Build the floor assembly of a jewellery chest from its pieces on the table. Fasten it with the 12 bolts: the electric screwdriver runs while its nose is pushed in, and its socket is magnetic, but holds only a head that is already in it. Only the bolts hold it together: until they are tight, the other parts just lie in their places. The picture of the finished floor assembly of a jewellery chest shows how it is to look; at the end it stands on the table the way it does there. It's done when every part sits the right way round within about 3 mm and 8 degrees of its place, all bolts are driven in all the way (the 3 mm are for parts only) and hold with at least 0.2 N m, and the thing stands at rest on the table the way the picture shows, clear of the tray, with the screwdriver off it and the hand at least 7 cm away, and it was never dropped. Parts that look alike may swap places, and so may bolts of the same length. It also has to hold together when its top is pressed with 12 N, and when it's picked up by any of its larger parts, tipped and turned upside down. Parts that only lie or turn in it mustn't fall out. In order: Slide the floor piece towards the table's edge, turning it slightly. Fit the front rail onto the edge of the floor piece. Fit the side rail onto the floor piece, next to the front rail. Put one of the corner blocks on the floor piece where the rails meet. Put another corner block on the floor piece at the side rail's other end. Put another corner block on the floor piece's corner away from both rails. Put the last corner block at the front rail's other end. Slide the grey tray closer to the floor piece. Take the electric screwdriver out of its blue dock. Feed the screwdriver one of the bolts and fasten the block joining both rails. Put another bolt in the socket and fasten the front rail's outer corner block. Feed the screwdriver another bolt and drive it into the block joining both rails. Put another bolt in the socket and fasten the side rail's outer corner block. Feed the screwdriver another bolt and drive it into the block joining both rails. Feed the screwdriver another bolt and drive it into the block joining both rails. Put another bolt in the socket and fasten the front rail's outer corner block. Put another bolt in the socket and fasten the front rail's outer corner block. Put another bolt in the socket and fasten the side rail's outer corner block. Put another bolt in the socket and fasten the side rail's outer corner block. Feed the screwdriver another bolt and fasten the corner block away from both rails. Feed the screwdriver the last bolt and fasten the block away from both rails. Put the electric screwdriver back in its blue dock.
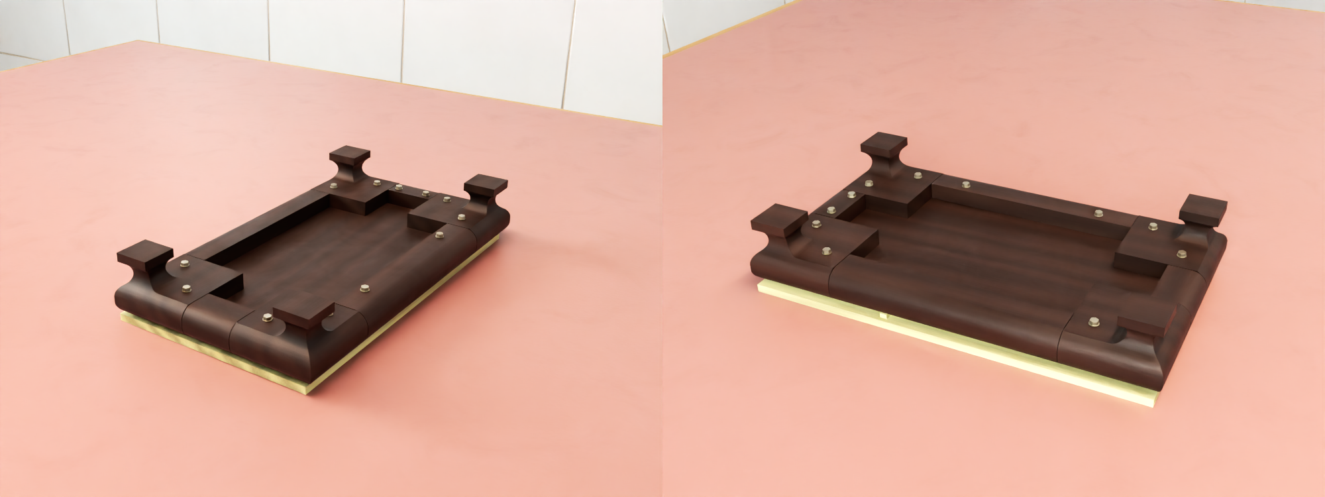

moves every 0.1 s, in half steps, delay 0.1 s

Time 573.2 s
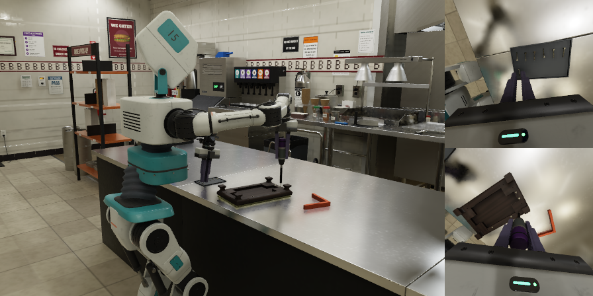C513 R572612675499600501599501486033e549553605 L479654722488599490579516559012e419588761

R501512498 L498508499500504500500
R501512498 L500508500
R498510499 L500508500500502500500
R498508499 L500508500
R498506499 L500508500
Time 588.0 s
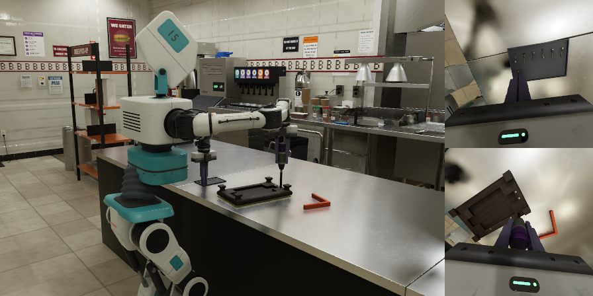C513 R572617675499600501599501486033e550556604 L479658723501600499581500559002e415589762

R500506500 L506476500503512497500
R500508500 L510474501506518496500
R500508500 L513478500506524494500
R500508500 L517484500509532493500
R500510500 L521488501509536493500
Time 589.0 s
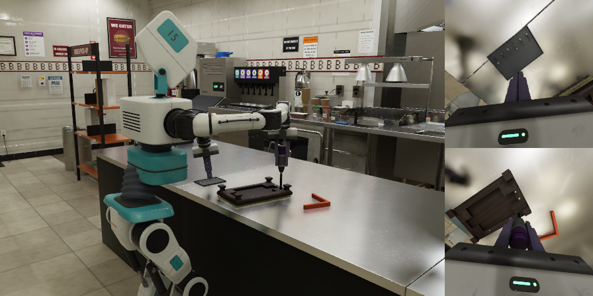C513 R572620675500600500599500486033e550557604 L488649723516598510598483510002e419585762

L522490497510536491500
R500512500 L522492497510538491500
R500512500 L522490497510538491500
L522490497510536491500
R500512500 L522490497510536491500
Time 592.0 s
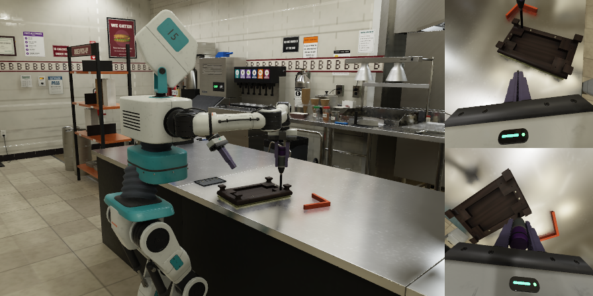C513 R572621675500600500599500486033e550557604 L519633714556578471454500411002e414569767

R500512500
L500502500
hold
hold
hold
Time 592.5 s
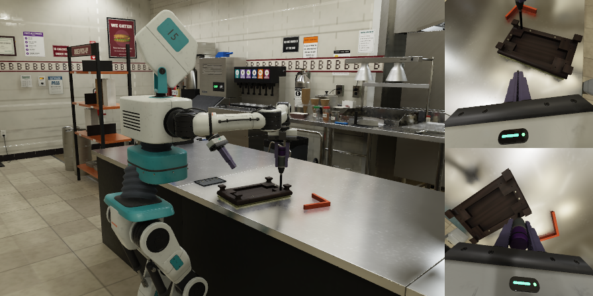C513 R572622676500600500599500486033e550557605 L519633714556577471454500411002e414569767

R500512500
hold
hold
hold
R501512498
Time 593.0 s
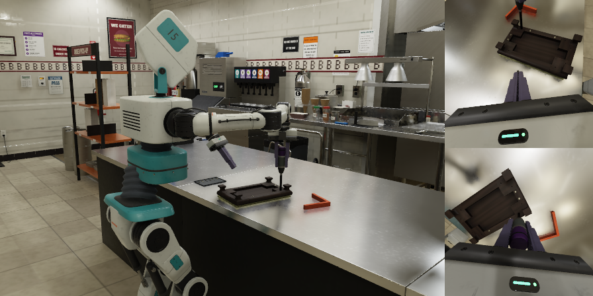C513 R572622676500600500599500486033e550557605 L519633714556577471454500411002e414569767

hold
hold
hold
hold
hold
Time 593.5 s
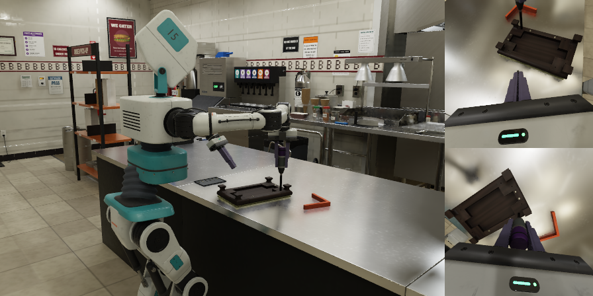C513 R572622675500600500599500486033e550557604 L519633714556577471454500411002e414569767

hold
hold
hold
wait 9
R501510498500498500500
R501506498
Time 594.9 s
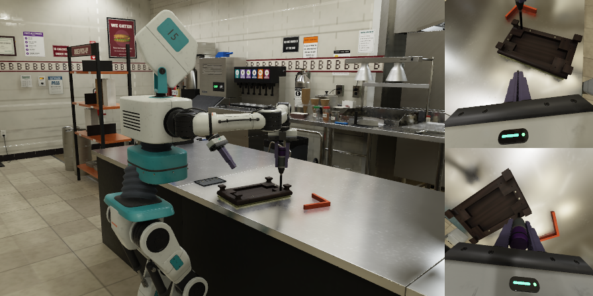C513 R572622675500600500599500486033e550557604 L519633714556577471454500411002e414569767

R502502501500498500500
R502498501
R500490500500498500500
R498482499
R497468501502498501500
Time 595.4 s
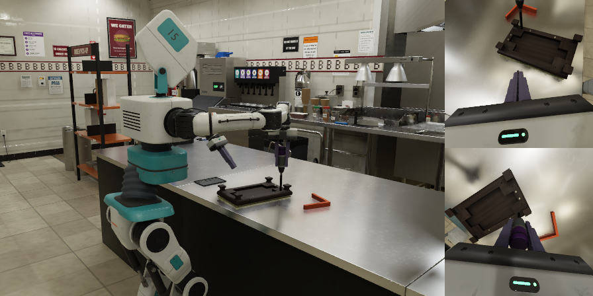C513 R572621675499600500599501488033e550557604 L519633714556577471454500411002e414569767

R491462507505496504500
R484466516508490507500
R473470522514482514500
R462476531522476521500
R455484537527472526500
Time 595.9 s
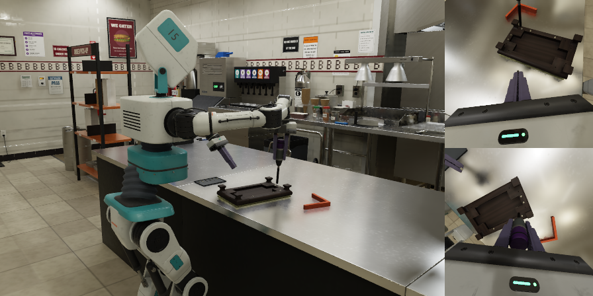C513 R569613679493600507600507496033e550555604 L519633714556577471454500411002e414569767

R453488543529470527500
R450488546528468529500
R448486545530468530500
R447486543531468528500
R447488541529468525500
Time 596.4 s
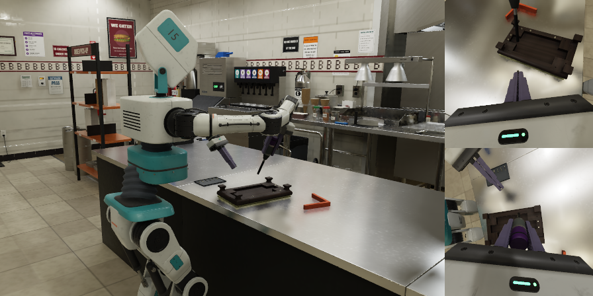C513 R555609690463589526591529530033e550561606 L519633714556577471454500411002e414569767

R451492538526472524500
R458498530521478520500
R467504522514486514500
R476506515508492507500
R484504509505496504500
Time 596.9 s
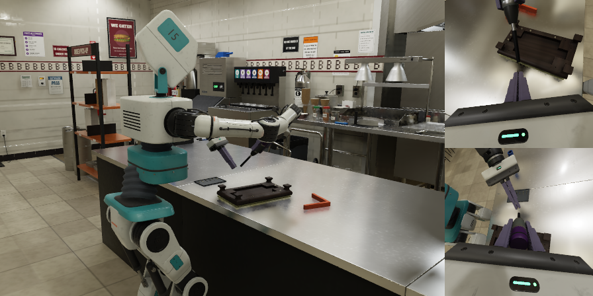C513 R543608700439573532574537556033e548568612 L519633714556577471454500411002e414569767

hold
R498500499
hold
hold
hold
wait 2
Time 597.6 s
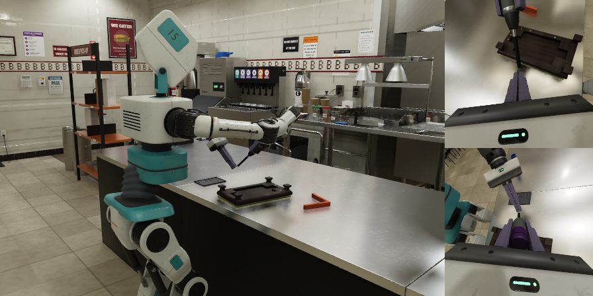C513 R541609701438571533572537558033e548570613 L519633714556577471454500411002e414569767

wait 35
R499498502495504502500
R495494509484518509500
R493494514474530514500
R494496511464540519500
R497500503459548521500 L500498500
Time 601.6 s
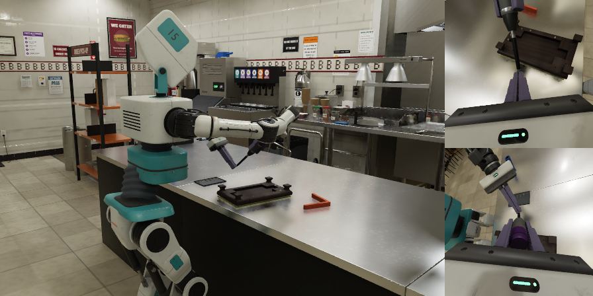C513 R540608702437571532576547544033e547569615 L519633714556577471454500411002e414569767

R498500499459548521500
R498498499459548521500
R499498502459550521500
R499498502459548521500
R498500499461544520500
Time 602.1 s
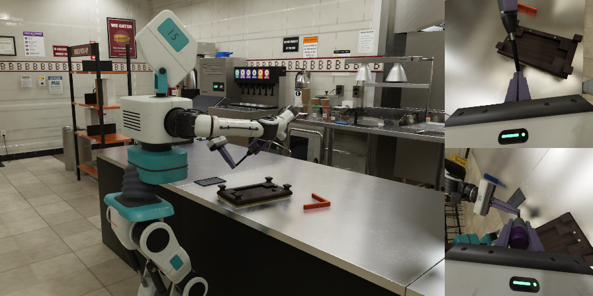C513 R539608703438571533571569485033e548567614 L519633714556578471454500411002e414569767

R498500499464540519500
R498500499468536518500
R497500501481522512500
R497498501505494498500
R498498499524472487500
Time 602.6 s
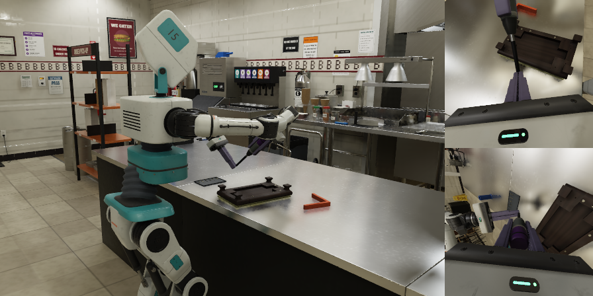C513 R539609703438571533547568443033e548566614 L519633714556577471454500411002e414569767

R498500499533462484500
R498500499538458484500
R498500499538456482500
R498498499536458481500
R500500500536458483500
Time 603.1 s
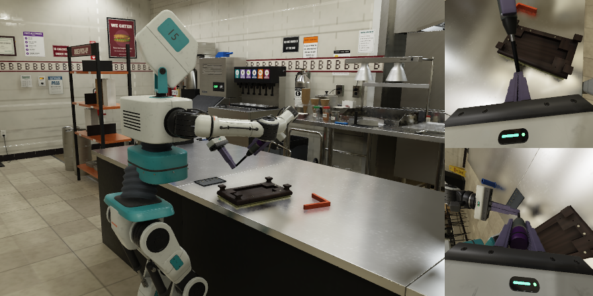C513 R539609703438571533571569485033e548568614 L519633714556578471454500411001e414569767

R501500498538458482500
R500500500538458482500
R500498500536458481500
R497498501534458482500
R497500501534460482500
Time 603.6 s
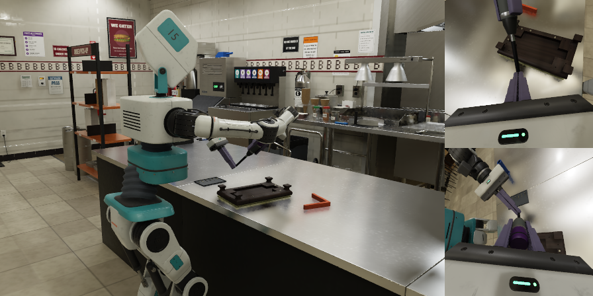C513 R539609703437571533577551537033e547570615 L519633714556578471454500411002e414569767

R498500499533464484500
R498502499526470486500
R500500500513484492500
hold
hold
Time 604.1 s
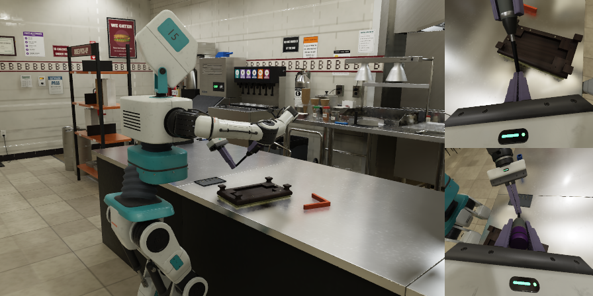C513 R539609703438571532567528568033e547571615 L519633714556578471454500411002e414569767

R498500499500500500500
hold
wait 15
L500500500500500500514
hold
hold
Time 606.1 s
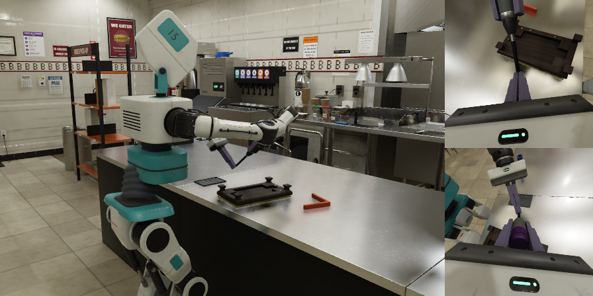C513 R539609703438571533567528568033e547571615 L519633714556578471454500411002e414569767

hold
hold
hold
L495500502
R504494499 L492498506
R507490498 L489496507500498500500
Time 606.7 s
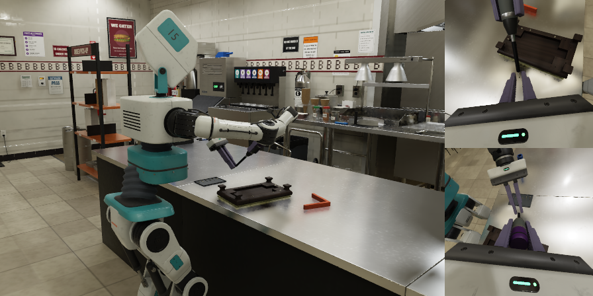C513 R539609703438571532567528568033e547571615 L518633715556578471454500411016e414569767

R515488495497504497500 L486496510497492501500
R522488491493510495500 L483498513496484505500
R532490486486516491500 L484502516494474506500
R543494481482524485500 L487506519489464507500
R548496479478530479500 L488510521486456510500
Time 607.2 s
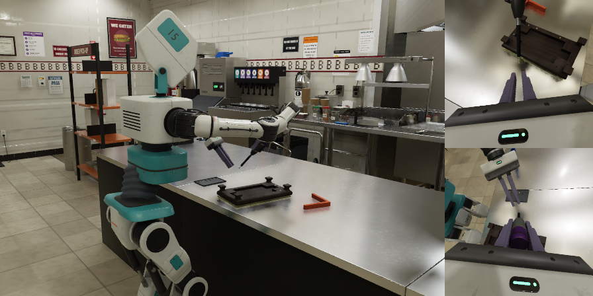C513 R545607701445577532575529560033e548568614 L515633718557578477468495405016e409568767

R548498477474532478500 L488512523487452512500
R554498474472534477500e503458491 L488512523487452512500e502504501
R554500474472536477500 L488512523486450510500
R554498474472536477500 L486512521486450510500
R554498474472536477500 L484512520485450512496
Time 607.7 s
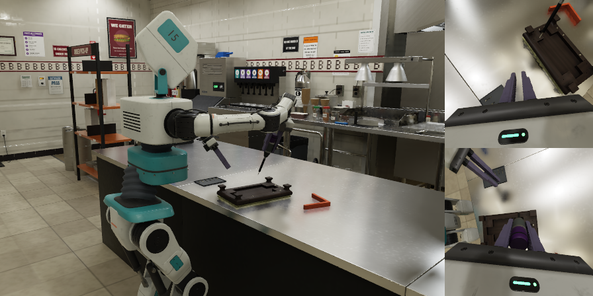C513 R560607694473593524594522525033e549558610 L511636724556582492514481403016e408571767

R552500474472536477500 L484514522485450512500
R550502473474534478500 L486514521485452512500e514504496
R542506477477528481500 L484514520487452512506
R532510482482522485500 L484514520487450512500
R519516488489514490500 L484514520486450510500
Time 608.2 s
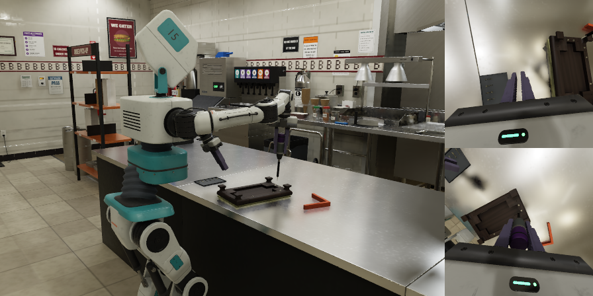C513 R573608687496600504600504491033e547551615 L507640730547588505558473423012e411573766

R509516493495506496500 L483512519486452510500
R503510497498502499500 L481512519487452512500e516502497
L481512519487450512500
L481512519486450510500
R498498499 L481512517486452510500
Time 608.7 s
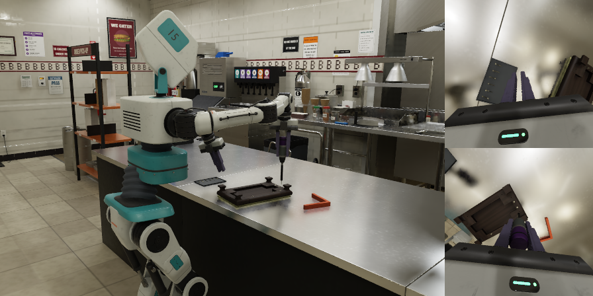C513 R575611686499600501599501486033e547552617 L502643735534593512589473463012e415575765

L482512515485452512500
L483512517487452512500
L483514517487452512500e511500498
L483514517486450510500
L484512516486450510500
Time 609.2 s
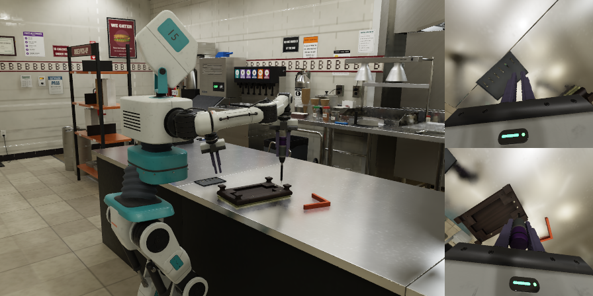C513 R575612686499600501599501486033e547552616 L497647740518598511598481511012e418577765

L482510515487452512500
L482512515487454512500
L485514514488454511500
L486518510488460509500
L489520507492470506500
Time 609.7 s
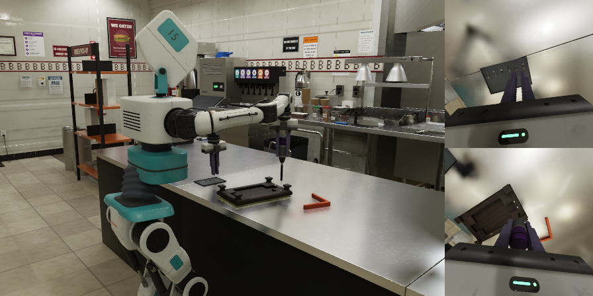C513 R575611686499600501599501486033e547552616 L493650744504600503584495554012e419579764

L494520506494480504500
L499518504497490503500
L499514502500496500500
hold
L500500500500500500500
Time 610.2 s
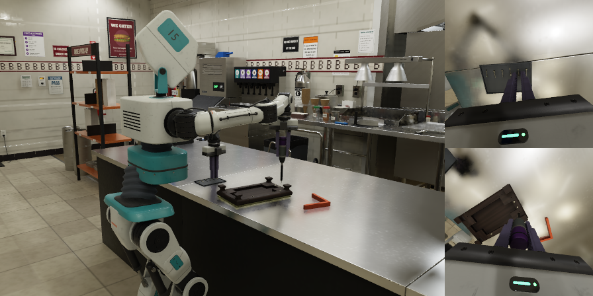C513 R575612686499600501599501486033e547552616 L492655745501600500576500565012e419582763

hold
hold
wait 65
R500500500
R502504501 L498504499500504500500
R502508501 L498508499
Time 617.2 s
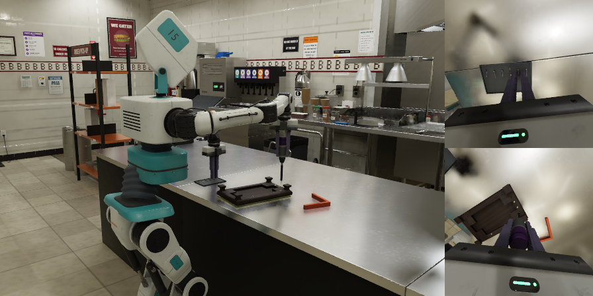C513 R575612686499600501599501486033e547552616 L492655745501600499576500565012e419582763

R502512501 L499510502500504500500
R503512499 L499510502
R501510498 L498510499500502500500
R500508500 L499508497
R500508500 L500508500
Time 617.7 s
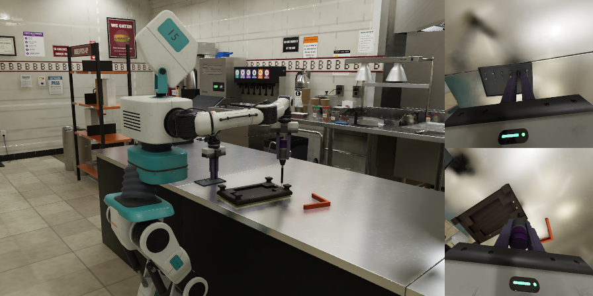C513 R575615686499600501599501486033e547553616 L491657745501600499578500563012e419582763

R500508500 L500506500500500500488
R500506500
hold
R500500500
hold
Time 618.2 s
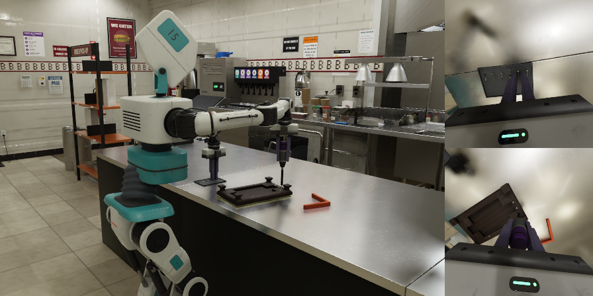C513 R575617686499600501599501486033e547554616 L491658745501600499578500563012e419583763

hold
hold
hold
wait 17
R500500500 L500494500
R500502500 L501484498501504498500
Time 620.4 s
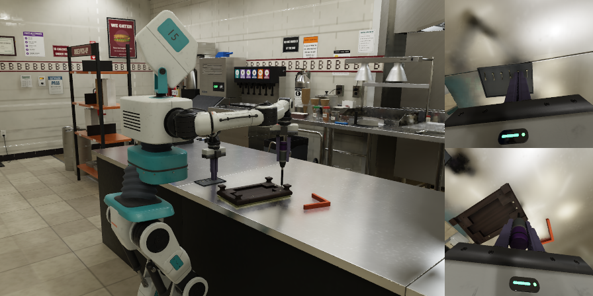C513 R575617686499600501599501486033e547554616 L492658745501600499578500563002e419583763

R500504500 L503474497503510497500
R500506500 L506472494506518496500
R500508500 L511478493506526494500
R498508499 L512484491509532493500
R498510499 L513488488509534493500
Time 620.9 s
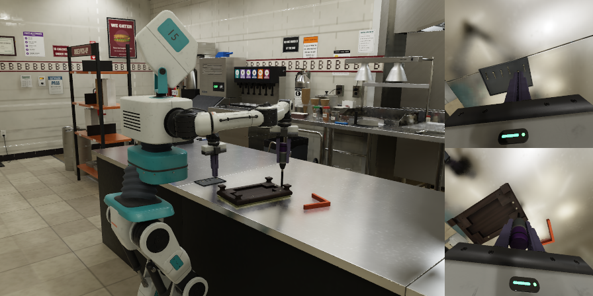C513 R575619686499600501599501486033e547555616 L493652743505600503587494549002e419581763

R500514500 L515490488512536491500e503488503
R500514500500500500500 L515490486512538491500
R500512500 L515490486510538491500
R500512500 L515490486510538491500
L515490488510538491500
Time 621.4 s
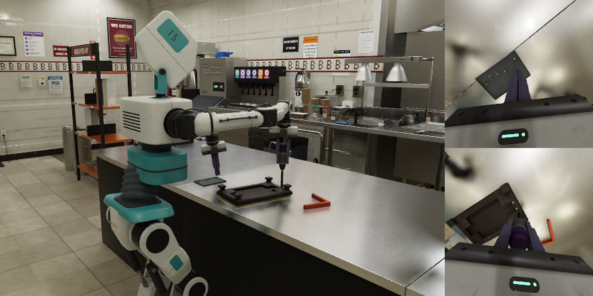C513 R575620686500600501599500486033e547556616 L497649740516598510597483514002e419578764

L515490488510538491500
L517490487512538491500
L517490487512538491500
L516490484509538493500
L516490484510538491500
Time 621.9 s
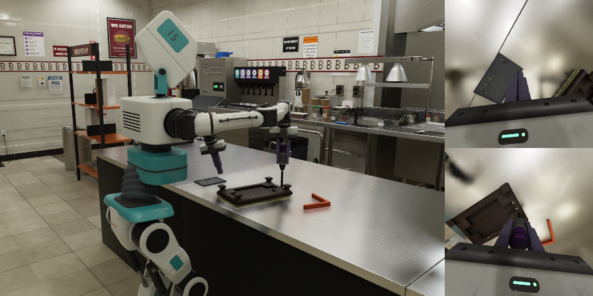C513 R575620686500600501599500486033e547556616 L501646736528595512594475476002e417577765

L517490487510536491500
L518490485510536491500e494490504
R502512501 L516490484512538491500
L514490484512538491500
R500512500 L514490484510538491500
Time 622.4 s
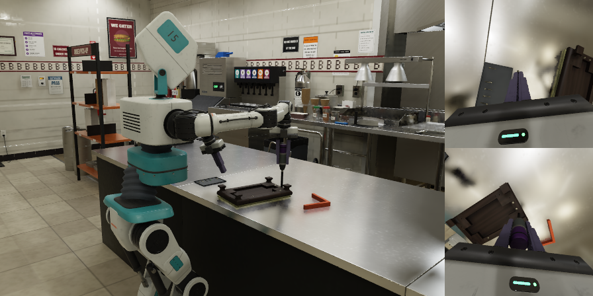C513 R575621686499600500599501486033e547557616 L505643732540591509577472442002e416575766

L516492484510538491500
R503512499 L516492484510538491500
L516490484510538491500
L514490484510538491500e493488502
R500512500 L514490484512538491500
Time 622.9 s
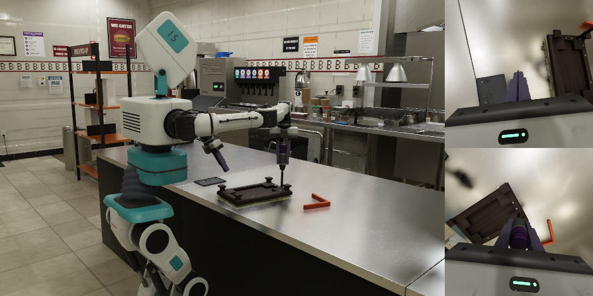C513 R575621686499600501599501486033e547557616 L510641727550586501548473416002e413575766

L514490484512538491500
L514490484509536493500
R502512501 L514490484509536493500
L512490483510538491500
L512492483512538491500
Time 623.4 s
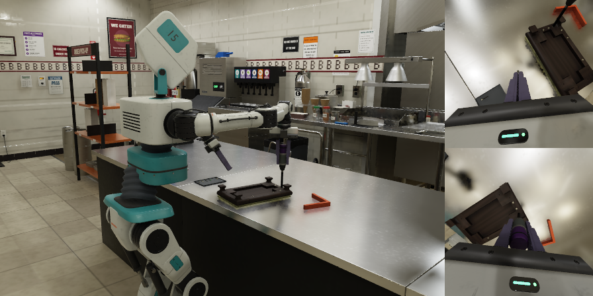C513 R575621686499600500599501486033e547557616 L513638723556582491513481403002e412572767

R500512500 L515492482512538491500
L515490482510538491500e504486499
R501512498 L512490483510538491500
L510492482510538491500
L510494482509536493500
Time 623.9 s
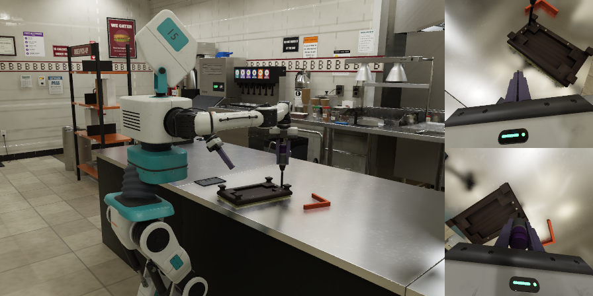C513 R575621686500600501599500486033e547556616 L517635718557579479476491403002e412569767

R502512501 L510492484509532493500
L508492488508524494500
L506496494506518496500
L503498497
hold
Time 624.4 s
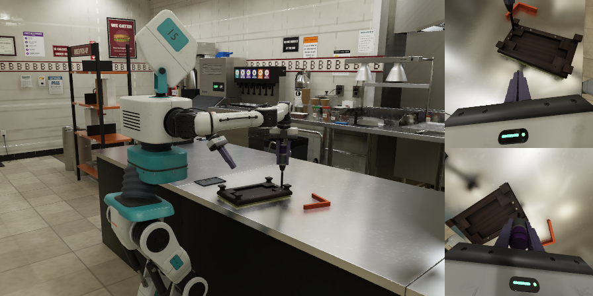C513 R575621686499600501599501486033e547556616 L519633715556578470453500412002e414568767

R500512500 L500500500500500500500
hold
L502502501
hold
R500512500
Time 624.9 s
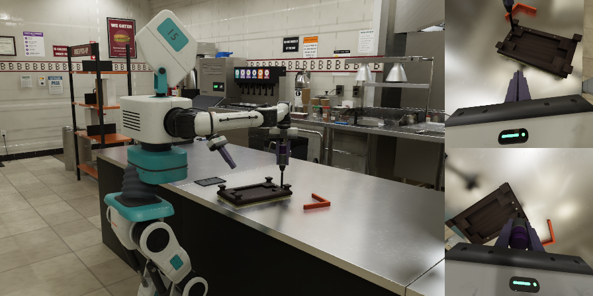C513 R575621686500600500599500486033e547556616 L519633715556577470453500412002e414568767

hold
hold
hold
hold
hold
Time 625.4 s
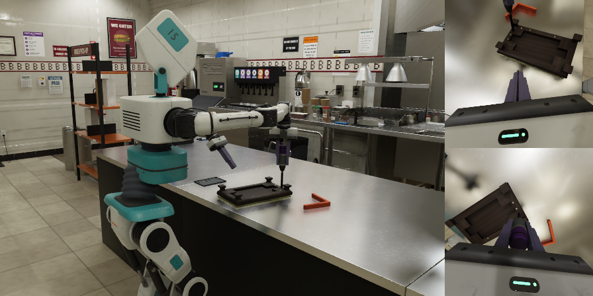C513 R575622686500600500599500486033e547556616 L519633715556578470453500412002e414569767

R502512501
hold
hold
hold
hold
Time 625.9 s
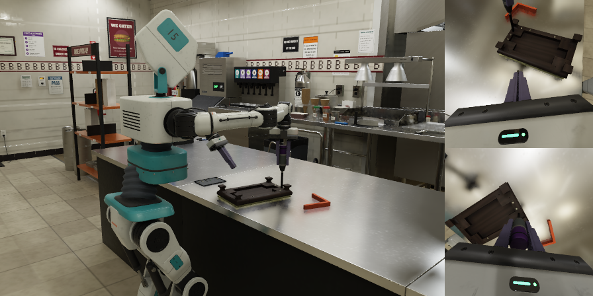C513 R575622686499600500599501486033e547557616 L519633715556578470453500412002e414569767

hold
R501510498
hold
hold
hold
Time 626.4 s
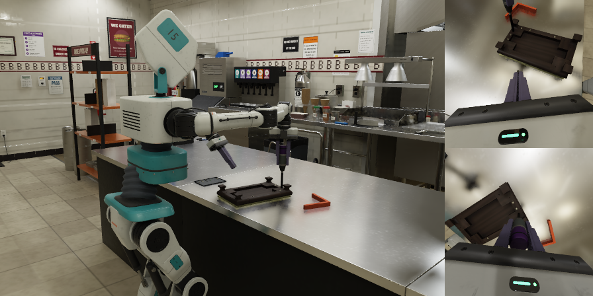C513 R575622686500600501599501486033e547557616 L519633715556577470453500412002e414569767

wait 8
R502508501
R502504501498498499500
R503498499
R503492499500498500500
R503486499
R500472500501498498500
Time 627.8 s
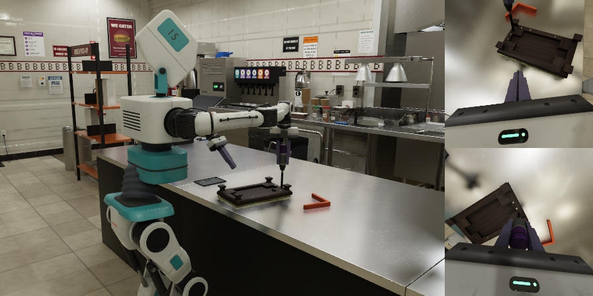C513 R575621686499600500599501488033e547556616 L519633715556578470453500412002e414569767

R497460503502496501500
R487462508506492506500
R476468515512486513500
R464474519521480518500
R452482523526474524500
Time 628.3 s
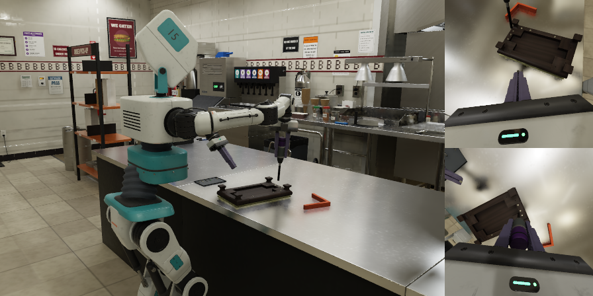C513 R572612688492599507600508497033e547553615 L519633715556578470453500412002e414569767

R445486525527470526500
R443488524528468529500
R443486524530468530500
R443486524530468530500
R445488525531468528500
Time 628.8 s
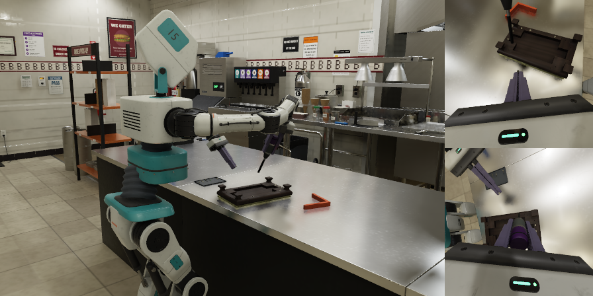C513 R556608695462589527591529530033e549560611 L519633715556578470453500412002e414569767

R445490523529470527500
R451494519522476522500
R458500517517482517500
R470506513511488510500
R478508509505494504500
